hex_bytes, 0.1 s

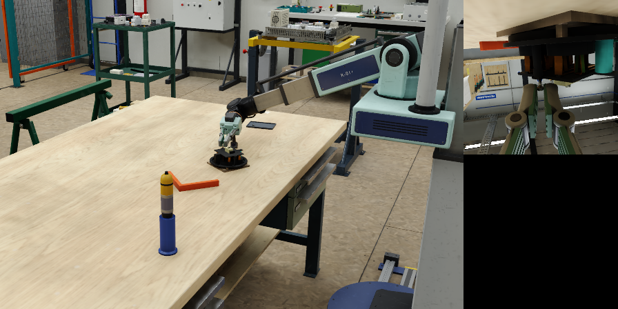R -16 660 1973, -23 26 -94, 97 -3 -25, 6. Base. Camera 1488, 1 34 94, 100 -2 0

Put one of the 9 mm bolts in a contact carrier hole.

80E7FA8007FA7EF816FFF800800800
